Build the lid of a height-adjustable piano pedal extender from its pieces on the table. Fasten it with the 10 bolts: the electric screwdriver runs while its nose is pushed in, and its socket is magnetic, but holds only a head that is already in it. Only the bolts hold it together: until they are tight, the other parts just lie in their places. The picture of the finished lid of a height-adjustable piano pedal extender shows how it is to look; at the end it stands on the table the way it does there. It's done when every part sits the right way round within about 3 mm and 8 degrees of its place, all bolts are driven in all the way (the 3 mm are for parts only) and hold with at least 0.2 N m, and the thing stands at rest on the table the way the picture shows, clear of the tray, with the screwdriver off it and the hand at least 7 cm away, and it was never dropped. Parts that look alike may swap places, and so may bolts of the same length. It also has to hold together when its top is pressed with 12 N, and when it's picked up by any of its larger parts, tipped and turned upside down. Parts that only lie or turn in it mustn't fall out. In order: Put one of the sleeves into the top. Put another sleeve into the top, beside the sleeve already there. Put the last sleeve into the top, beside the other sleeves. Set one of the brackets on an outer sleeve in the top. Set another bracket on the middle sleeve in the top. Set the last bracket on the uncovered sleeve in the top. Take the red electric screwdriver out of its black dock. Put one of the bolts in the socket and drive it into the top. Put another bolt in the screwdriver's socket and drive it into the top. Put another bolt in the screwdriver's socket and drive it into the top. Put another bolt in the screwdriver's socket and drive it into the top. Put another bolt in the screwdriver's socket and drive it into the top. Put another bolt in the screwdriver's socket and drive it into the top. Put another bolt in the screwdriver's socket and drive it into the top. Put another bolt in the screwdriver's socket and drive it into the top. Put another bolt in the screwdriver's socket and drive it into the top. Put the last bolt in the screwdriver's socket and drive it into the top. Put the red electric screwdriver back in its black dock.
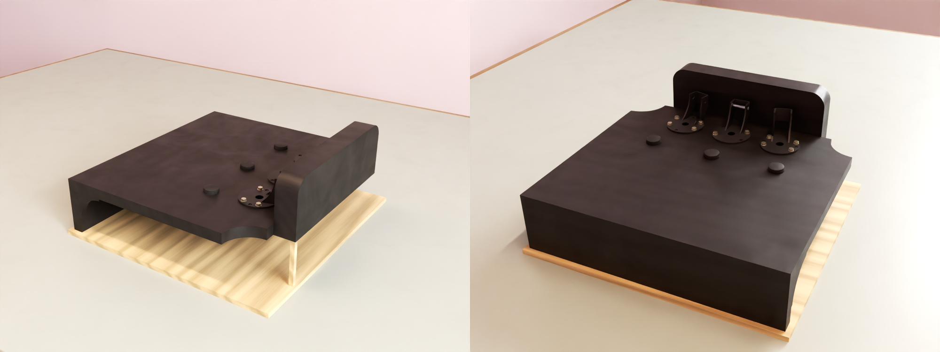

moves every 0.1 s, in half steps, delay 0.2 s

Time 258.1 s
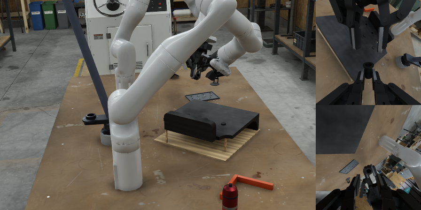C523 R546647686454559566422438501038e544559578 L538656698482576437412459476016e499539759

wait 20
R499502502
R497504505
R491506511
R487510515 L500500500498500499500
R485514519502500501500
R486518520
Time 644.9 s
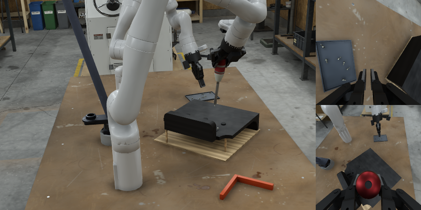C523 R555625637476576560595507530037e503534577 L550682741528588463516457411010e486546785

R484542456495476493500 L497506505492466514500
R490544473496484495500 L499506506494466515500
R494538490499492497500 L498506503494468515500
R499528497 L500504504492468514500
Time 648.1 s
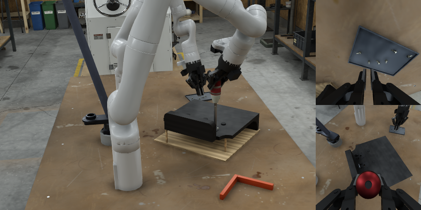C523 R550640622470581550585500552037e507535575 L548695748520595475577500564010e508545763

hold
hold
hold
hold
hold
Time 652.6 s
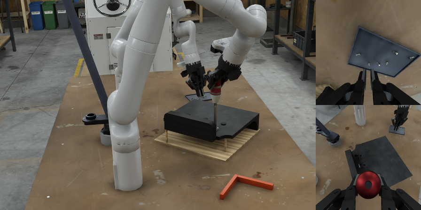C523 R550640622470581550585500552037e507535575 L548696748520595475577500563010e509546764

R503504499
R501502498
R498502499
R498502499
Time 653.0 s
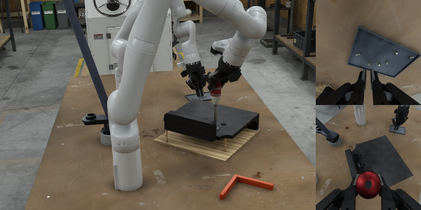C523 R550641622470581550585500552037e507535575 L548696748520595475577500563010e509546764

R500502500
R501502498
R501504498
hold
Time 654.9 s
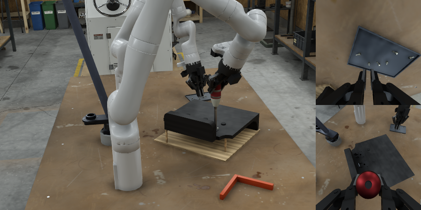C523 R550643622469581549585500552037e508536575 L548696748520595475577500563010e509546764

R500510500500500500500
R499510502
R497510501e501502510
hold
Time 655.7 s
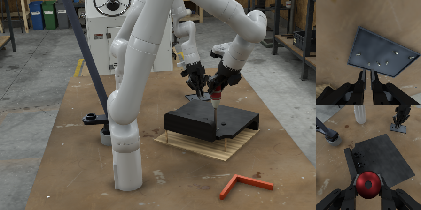C523 R550644622470582549585500552037e509536576 L548696748520595475577500563010e509546764

hold
R498508499
hold
hold
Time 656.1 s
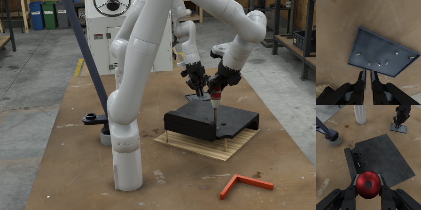C523 R550644622470582549585500553037e509536576 L548696748520595475577500563010e509546764

hold
R500506500
hold
hold
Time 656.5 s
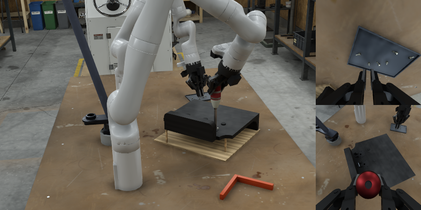C523 R550644622470582549585500553037e509536576 L548696748520595475577500563010e509546764

R501510498
hold
hold
R500508500
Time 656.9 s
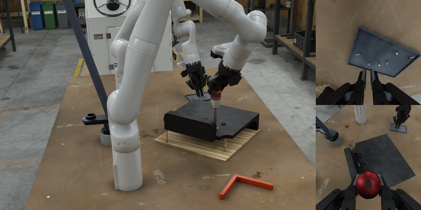C523 R550644622469581549585500553037e509536576 L548696748520595475577500563010e509546764

hold
hold
hold
hold
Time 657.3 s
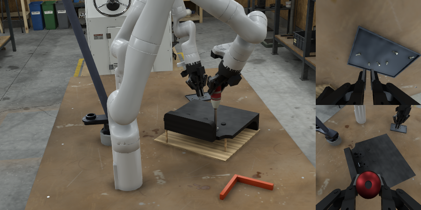C523 R550644622469581549585500553037e509536577 L548696748520595475577500563010e509546764

hold
hold
hold
hold
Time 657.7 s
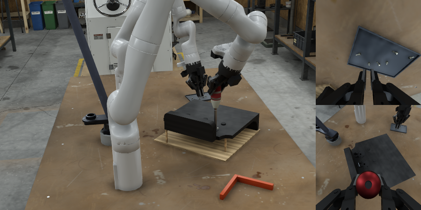C523 R550644622469581549585500553037e509536577 L548696748520595475577500563010e509546764

hold
hold
R501508498
R501510498
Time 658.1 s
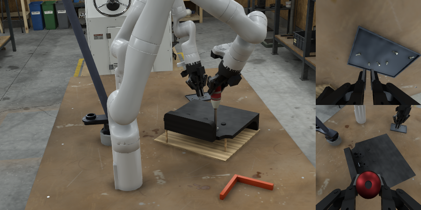C523 R550644622469581549585500553037e509536577 L548696748520595475577500563010e509546764

hold
hold
R498508499
hold
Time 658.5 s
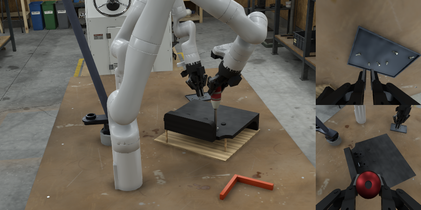C523 R550645622469581549585500553037e510536576 L548696748520595475577500563010e509546764

R498508499
hold
hold
hold
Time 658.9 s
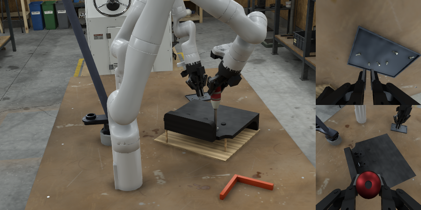C523 R550645622469582549585500553037e509536577 L548696748520595475577500563010e509546764

hold
hold
R500508500
hold
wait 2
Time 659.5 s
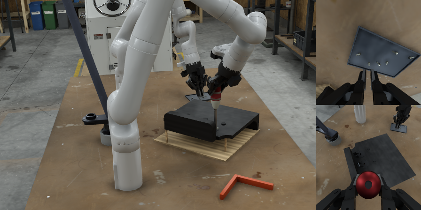C523 R550645622469582549585500553037e509536576 L548696748520595475577500563010e509546764

hold
hold
hold
hold
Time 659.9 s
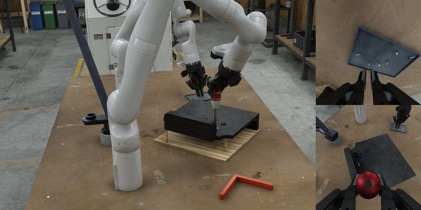C523 R550645622469582549585500553037e509536577 L548696748520595475577500563010e509546764

hold
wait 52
R500506500 L500502500500498500500
R500504500 L500506500500496500500
R500502500 L500510500500494500500
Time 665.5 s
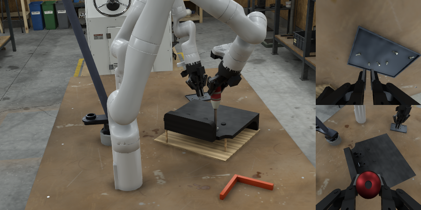C523 R550645622469582549585500553037e509536577 L548696748520595475577500564010e509546764

R499498502 L501512498500494500500
R499492502 L502510501
R499488502 L503510499500496500500
R502480501 L502508501
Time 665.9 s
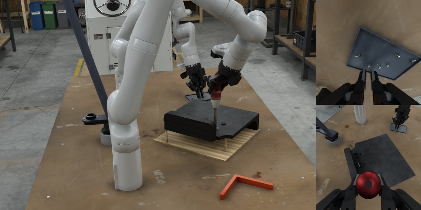C523 R550644622469582549585500553037e509536577 L548699748521595476575500566010e510547767

R502472501 L499506502
R503478499 L501502503
R500484500 L501502503
R501488498 L502502501
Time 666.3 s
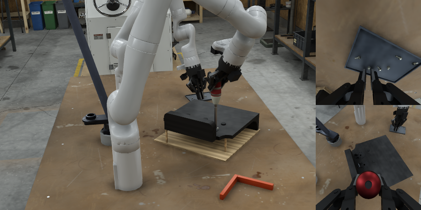C523 R550640622470582549585500552037e507535576 L549700748522595476574500568010e510548769

R499492497
L500502500
R500498500
hold
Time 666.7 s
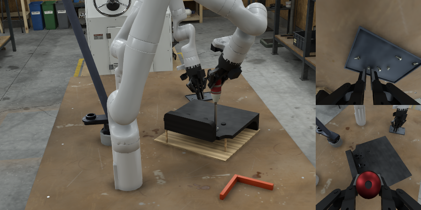C523 R550638622470582549585500552037e506535576 L549700748522595476574500568010e510549769

L500502500500500500495
L500502500500500500495
L500502500500500500495
hold
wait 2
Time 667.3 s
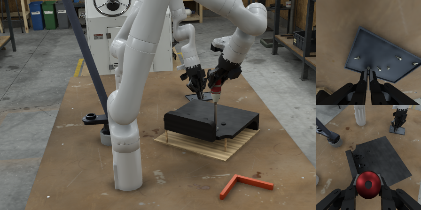C523 R550638622470582549585500552037e506535576 L549700748522595476574500568002e510549770

hold
hold
hold
hold
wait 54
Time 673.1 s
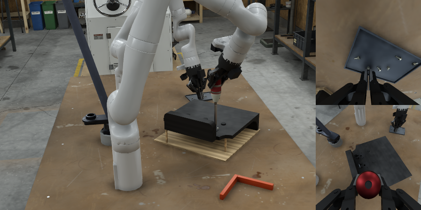C523 R550638622470582549585500552037e506535576 L549700748522595476574500568002e510549770

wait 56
R500496500 L500500500
R500490500 L500496500500502500500
R501478503502500501500 L500488500501504498500
R506462513502504504500 L502480501502508497500
R514452529506510506500 L501480498504516498500
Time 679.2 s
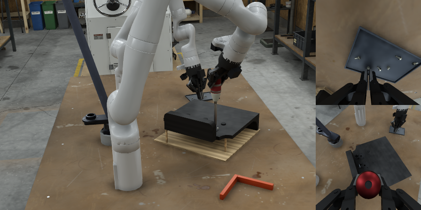C523 R550637622469582549585500552037e506535576 L549700748522595476574500567002e510548769

R521452551510514510500 L499484497506524497500
R531460571514518515500 L499486497508530493500
R538474586516520516500 L499490497508534493500
R539486593518520517500 L501490498508536493500
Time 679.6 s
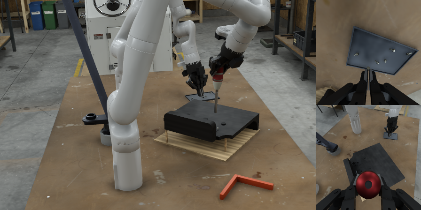C523 R554628630469577556589503545037e506535576 L549696748521595477583495556002e508545764

R539496598518520517500 L501492498509536492500
R539504601517520519500 L499492497508536491500
R537510601517520519500 L498492499507536492500
R537514601517520519500 L499492502508536493500
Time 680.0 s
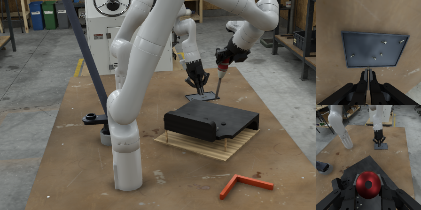C523 R562626650469566569594510533037e516539580 L549694747521595477594487532002e506544763

R535514600519518520500 L499492497508536493500
R533516599519518520500 L500492496508536493500
R532524601518518522500 L502492497509534492500
R531528603518516522500 L502492497508536491500
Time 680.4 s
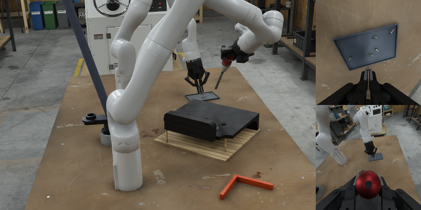C523 R570629672470552580595521522037e527547587 L549692747520595477598481504002e504543763

R521532600518516522500 L501492498507536492500
R513534590516516521500 L501492498507536492500
R503538580514512520500 L499494497508534493500
R499538566512510516500 L499494497508534493500
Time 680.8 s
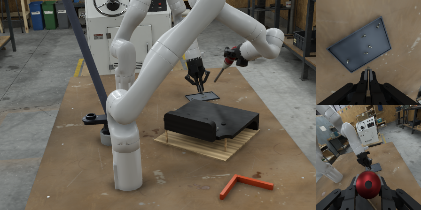C523 R575635693472537589593534515037e539558594 L549690746520595478594475477002e502542763

R495536550510508510500 L500492496508536493500
R486528536506504506500 L501492498507536492500
R488520521 L502492497507536492500
R494510510 L502492497507536492500
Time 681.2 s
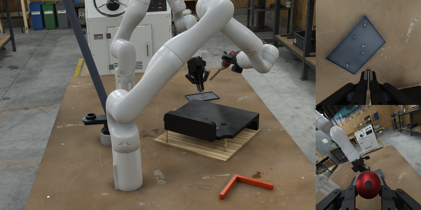C523 R575643707474527593590542513037e546568600 L549689746519596478583473452002e500541763

R497506505 L502492497508536493500
L499492497508536493500
R498500499502500501500 L500492496507536492500
L500494496507536492500
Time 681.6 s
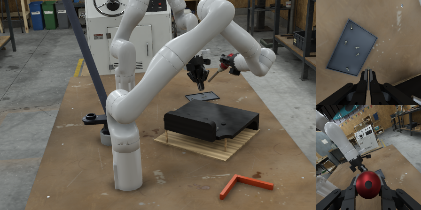C523 R573645709474527593590543512037e547570602 L549687745518596479565472430002e499541763

L500494496507536492500
L500494496508536493500
L500492496508536493500
L501492494506536494500
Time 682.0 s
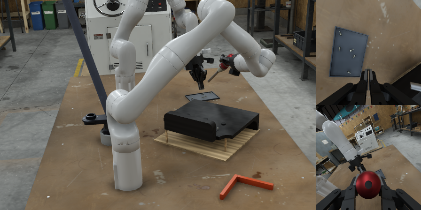C523 R573646709474526593589543512037e547570602 L549686744518596479542473413002e497540764

L500492496506536494500
L501496494506536494500
L501496494507536492500
L502494497507536492500
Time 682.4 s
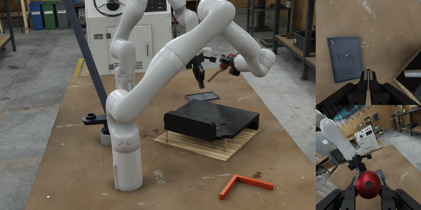C523 R573646709474526593589543512037e547570602 L549684743517596479516476404002e495540765

L500494496507536492500e492500509
L502494497506536494500
L500494496507536495500
L501494494508536493500
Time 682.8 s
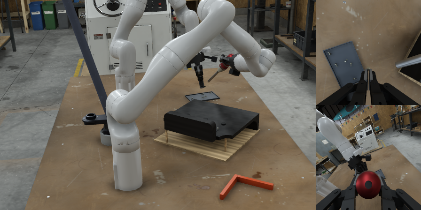C523 R573646709474526593589543512037e547570602 L549683742517596480488481402002e494540766

L501492494507536492500
L500492496506536494500
L502492497506536494500
L503494495506536494500
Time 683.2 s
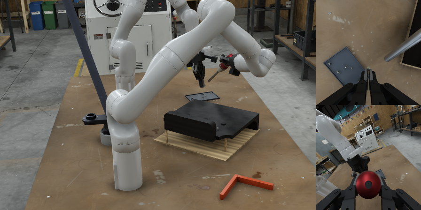C523 R573646709474526593589543512037e547570602 L549681741516597480461488409002e493540767

L503496495506536494500
L503494495506536494500
L503492495506536494500
L506492494506532494500
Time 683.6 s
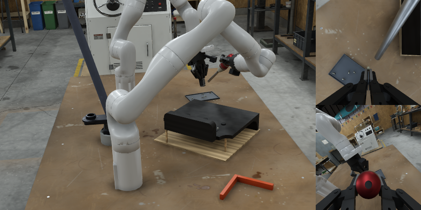C523 R573646709474526593589543512037e547570602 L550680740515597481437494422002e492540769

L506492494505526496500
L504490493502518497500
L504490493501510498500
L504492493
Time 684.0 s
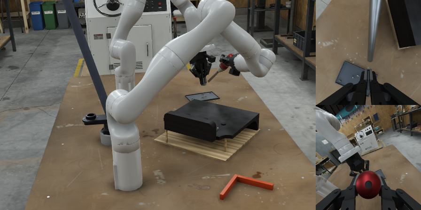C523 R573646709474526593589543512037e547570602 L551678738515597481422500438002e492540770

L503494495
L502496497
Re496498507
hold
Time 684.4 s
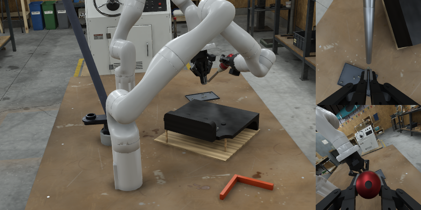C523 R573646709474526593589543512037e547570602 L552677737515597481420500440002e491540769

R499498502
hold
hold
hold
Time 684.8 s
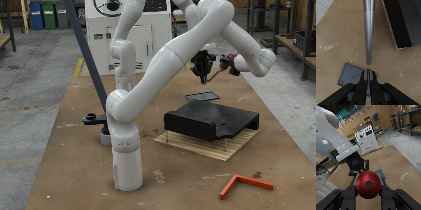C523 R573646709474526593589543512037e547570603 L552676737514597481420500440002e491540769

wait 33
L500498500
L501498498
L503496495
L503496495
L505494496
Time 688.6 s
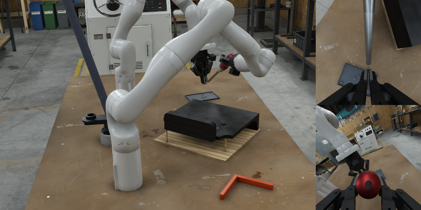C523 R573646709474526593589543512037e547570603 L552676737514597481420500440002e491540769

L505494496
L506492494
L505494496
L505496496
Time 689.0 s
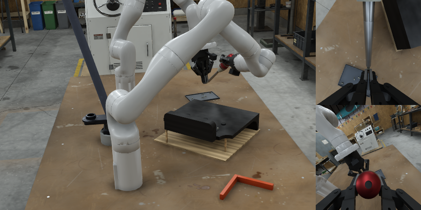C523 R573646709474526593589543512037e547570603 L553675736514597481420500440002e491539768

L502498497
L500498496
L499498497
hold
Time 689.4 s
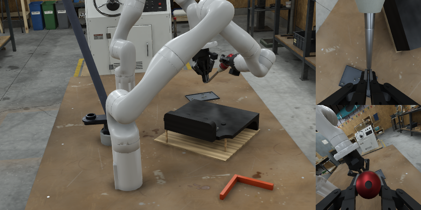C523 R573646709474526593589543512037e547570603 L553674735514597481420500440002e491539768

L500498500
hold
L499498497502498497500
L499498495503494495500
L500500496505492496500
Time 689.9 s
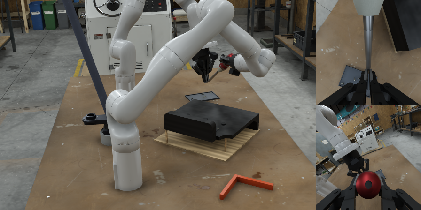C523 R573645709474526593589543512037e547570603 L553674735515597481420500440002e491539767

L503500499
L503500502498504503500e508510523
L504498505493512508500
L501498505492514509500
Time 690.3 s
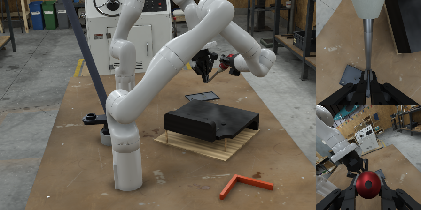C523 R573646709474527593589543513037e547570603 L553674734517597484422504437002e490537763

L501498503493510508500
L500498500496502502500
L499498497502496497500
L499498497503494495500
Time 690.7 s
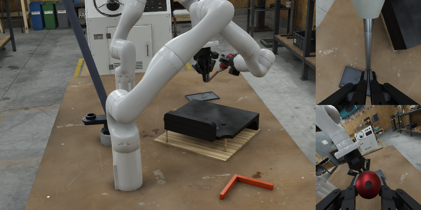C523 R573645709475526593590543512037e547570603 L554673735510597478418496444002e492541771

L501498498503494495500
hold
hold
hold
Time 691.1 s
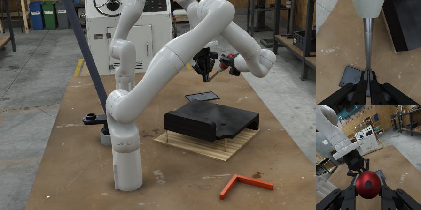C523 R573645709474526593589543513037e547570603 L554673734514597481420500440002e491540769

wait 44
L501500498500500500504
hold
hold
hold
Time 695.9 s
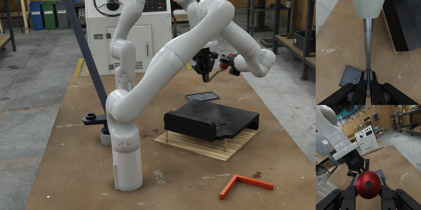C523 R573645709474526593589543512037e547570603 L554673734514597481420500440002e491539768

L499500502
R504492498 L497504505
R508488491500500500500 L495510509500498500500
R509478475496498495500 L491516511501492503500
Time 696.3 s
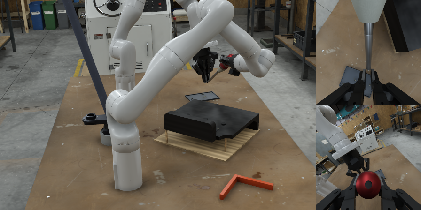C523 R573646709474527593590543512037e547570603 L554673734514597481420500440010e491539768

R507470460494496490500 L490520517501486505500
R498456443490492485500 L488524521502478508500
R490454430486488480500 L489526524504472509500
R479450419485486478500 L490522526506470510500
